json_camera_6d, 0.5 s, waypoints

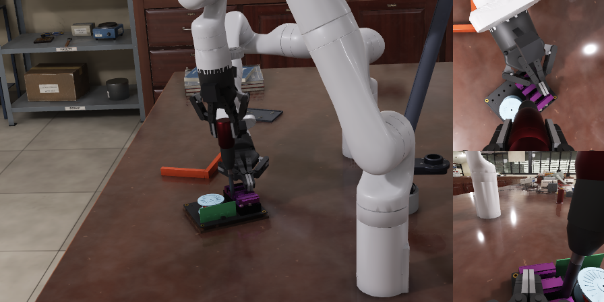R 51 69 1730, 17 61 -77, -99 11 -13, 0. L -4 -53 1663, 15 89 42, 93 1 -36, 37. Camera 1524, -7 -93 -36
{"right": {"position": [0.051, 0.069, 1.730], "rotation": [-0.009, -0.785, -0.620, -0.985, 0.113, -0.130], "gripper": 0.000}, "left": {"position": [-0.004, -0.053, 1.663], "rotation": [0.329, -0.448, 0.831, 0.933, 0.015, -0.361], "gripper": 0.037}}

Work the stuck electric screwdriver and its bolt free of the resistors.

{"right": {"position": [0.051, 0.089, 1.739], "rotation": [-0.015, -0.752, -0.659, -0.985, 0.126, -0.122], "gripper": 0.000}, "left": {"position": [-0.010, -0.069, 1.659], "rotation": [0.326, -0.453, 0.830, 0.935, 0.023, -0.355], "gripper": 0.028}}
